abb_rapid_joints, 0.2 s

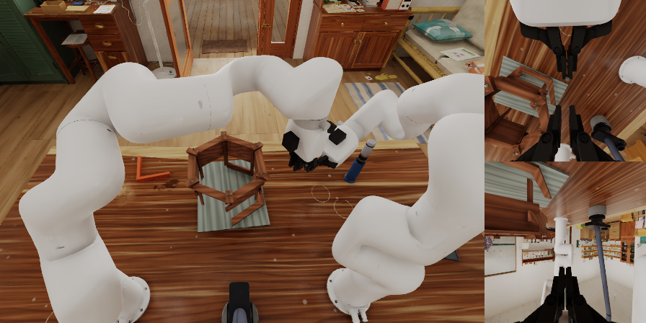R joints -30 7 15 125 42 107 32, 363 -232 244, -50 81 -31, -85 -53 -1, 2. L joints 52 19 13 81 -4 81 4, 330 -170 301, 0 0 -100, -86 -50 0, 11. Camera -83 -3 804, 64 -2 -77, -4 -100 0
T_ROB_R: MoveAbsJ [-29.9,7.5,14.8,124.7,41.9,107.1,32.4], vmax, fine, tool0;
T_ROB_R: g_MoveTo 1.7;
T_ROB_L: MoveAbsJ [51.7,18.9,12.6,81.0,-4.2,80.7,4.5], vmax, fine, tool0;
T_ROB_L: g_MoveTo 11.1;

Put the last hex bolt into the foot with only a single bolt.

T_ROB_R: MoveAbsJ [-29.3,5.2,15.2,128.7,44.2,104.5,33.1], vmax, fine, tool0;
T_ROB_R: g_MoveTo 0.0;
T_ROB_L: MoveAbsJ [51.7,19.5,12.6,80.9,-4.3,80.0,4.5], vmax, fine, tool0;
